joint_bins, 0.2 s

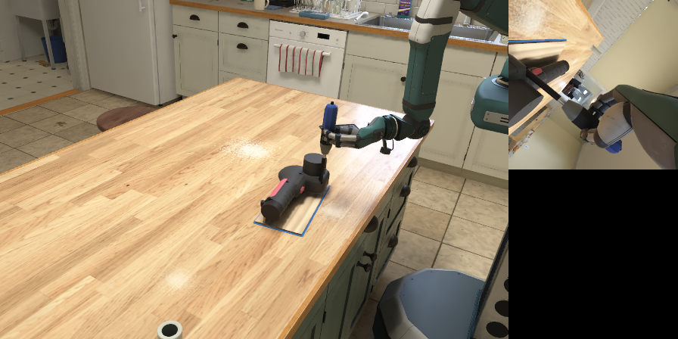R joints -48 56 128 -95 -89, 448 384 203, 98 19 -2, -19 98 1, 26, tips 15 27 124, 24 68 125, 6 68 125. Torso joints 698. Base. Camera 78 1395 653, 45 -76 -47, -85 -52 4

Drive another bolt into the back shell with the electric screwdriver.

128 131 126 127 128 30 128 128 128 128 128 128 128 128 128 128 128 128 128
